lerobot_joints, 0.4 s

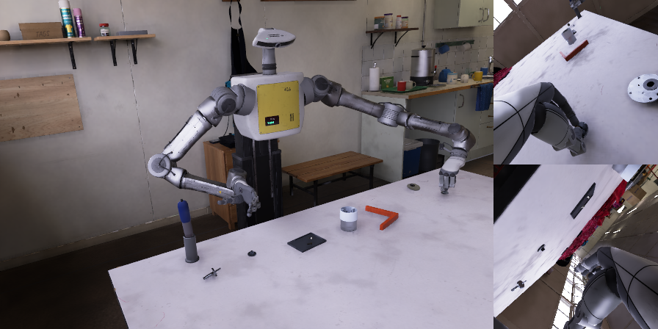R joints -16 51 -41 124 -67 -67 9, 430 -389 889, 57 -82 -1, 82 57 -10, 104, tips 9 -10 133, 25 109 136, 6 112 135, -11 113 132. L joints 30 61 -25 66 103 -78 -82, 588 530 784, 1 0 -100, -25 97 0, 0, tips 18 -41 122, 19 -60 123, 7 -47 72, -11 -45 64. Torso joints 726. Base. Camera 1564 -898 1427, -86 43 -29, 46 88 -7
{"right_j1.pos": -15.5, "right_j2.pos": 51.1, "right_j3.pos": -41.4, "right_j4.pos": 123.9, "right_j5.pos": -67.2, "right_j6.pos": -66.6, "right_j7.pos": 9.4, "right_grip.pos": 100, "right_thumb_x.pos": 8.7, "right_thumb_y.pos": -10.1, "right_thumb_z.pos": 133.0, "right_index_x.pos": 24.8, "right_index_y.pos": 109.2, "right_index_z.pos": 135.9, "right_middle_x.pos": 6.4, "right_middle_y.pos": 112.4, "right_middle_z.pos": 135.3, "right_ring_x.pos": -11.1, "right_ring_y.pos": 112.8, "right_ring_z.pos": 131.6, "left_j1.pos": 29.8, "left_j2.pos": 60.6, "left_j3.pos": -25.2, "left_j4.pos": 65.9, "left_j5.pos": 103.0, "left_j6.pos": -78.0, "left_j7.pos": -82.1, "left_grip.pos": 0, "left_thumb_x.pos": 18.1, "left_thumb_y.pos": -40.8, "left_thumb_z.pos": 121.9, "left_index_x.pos": 19.3, "left_index_y.pos": -60.3, "left_index_z.pos": 122.9, "left_middle_x.pos": 7.3, "left_middle_y.pos": -47.3, "left_middle_z.pos": 71.9, "left_ring_x.pos": -10.8, "left_ring_y.pos": -44.9, "left_ring_z.pos": 64.0, "t1.pos": 725.6, "forward.pos": 0.0, "left.pos": 0.0, "turn_left.pos": 0.0}

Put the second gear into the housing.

{"right_j1.pos": -15.5, "right_j2.pos": 51.2, "right_j3.pos": -41.4, "right_j4.pos": 123.8, "right_j5.pos": -67.1, "right_j6.pos": -66.5, "right_j7.pos": 9.4, "right_grip.pos": 100, "right_thumb_x.pos": 8.8, "right_thumb_y.pos": -10.2, "right_thumb_z.pos": 133.2, "right_index_x.pos": 24.6, "right_index_y.pos": 111.8, "right_index_z.pos": 134.5, "right_middle_x.pos": 6.2, "right_middle_y.pos": 112.4, "right_middle_z.pos": 135.6, "right_ring_x.pos": -11.2, "right_ring_y.pos": 113.0, "right_ring_z.pos": 131.5, "left_j1.pos": 29.7, "left_j2.pos": 62.4, "left_j3.pos": -24.3, "left_j4.pos": 68.5, "left_j5.pos": 103.7, "left_j6.pos": -79.0, "left_j7.pos": -80.0, "left_grip.pos": 0, "left_thumb_x.pos": 18.1, "left_thumb_y.pos": -47.7, "left_thumb_z.pos": 119.9, "left_index_x.pos": 20.1, "left_index_y.pos": -53.4, "left_index_z.pos": 119.9, "left_middle_x.pos": 7.3, "left_middle_y.pos": -48.3, "left_middle_z.pos": 68.9, "left_ring_x.pos": -10.9, "left_ring_y.pos": -46.5, "left_ring_z.pos": 61.3, "t1.pos": 725.7, "forward.pos": 0.1, "left.pos": 0.0, "turn_left.pos": 0.0}
